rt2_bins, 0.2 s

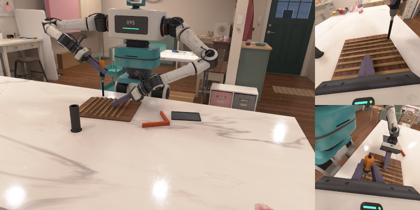R 298 -93 176, -26 74 -62, 94 33 0, 27. L 398 12 31, 13 -84 -53, -99 -15 0, 0. Base. Camera 1454 561 495, -89 -26 -37, -30 95 4

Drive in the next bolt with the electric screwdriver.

0 126 137 128 128 128 128 255 128 128 128 128 128 128 255 128 128 128
